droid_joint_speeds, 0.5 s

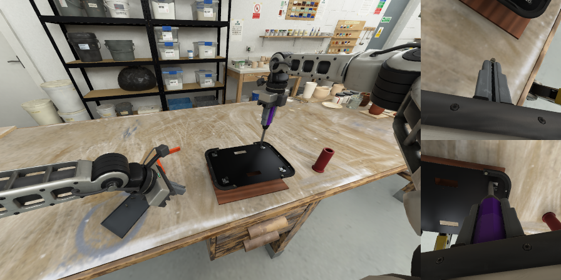R joints 116 48 -124 59 -68 87 -10, 533 -424 212, 0 1 -100, 26 -97 0, 29. L joints 85 32 -101 111 -104 40 8, 414 -38 100, 17 -61 -78, -97 -26 0, 2. Torso joints 352. Base. Head -20 35. Camera 122 -30 483, 77 -28 -57, -34 -94 0

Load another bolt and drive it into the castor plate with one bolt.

[0.00, 0.00, 0.00, 0.00, 0.00, 0.00, 0.00, 1.00, 0.00, 0.00, 0.00, 0.00, 0.00, 0.00, 0.00, 1.00, 0.000, 0.000, 0.000, 0.000, 0.00, 0.00]
